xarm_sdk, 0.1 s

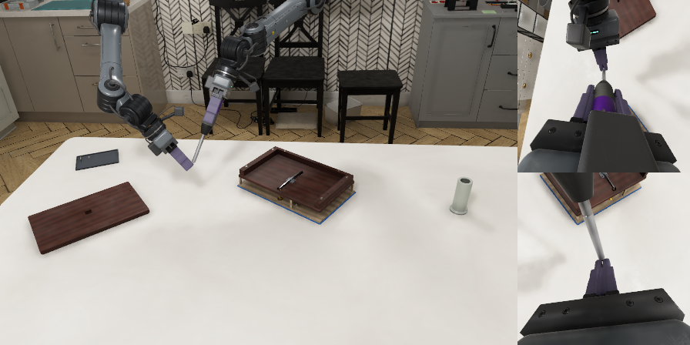R 336 -177 139, 19 55 -82, 94 14 31, 2. L 286 -93 249, 35 -48 -81, -86 17 -48, 35. Base. Camera 1465 -169 812, -83 15 -54, 20 98 -5
right.set_servo_cartesian([336.5, -177.2, 139.4, 158.9, -29.0, 109.2])
right.set_gripper_position(14)
left.set_servo_cartesian([286.2, -93.2, 249.4, -149.4, -20.7, -112.8])
left.set_gripper_position(316)
base.move(0.0, 0.0, 0.0)

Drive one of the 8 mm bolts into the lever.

right.set_servo_cartesian([336.2, -175.8, 139.4, 158.9, -29.0, 109.3])
right.set_gripper_position(177)
left.set_servo_cartesian([286.6, -93.8, 249.5, -149.3, -20.9, -112.9])
left.set_gripper_position(227)
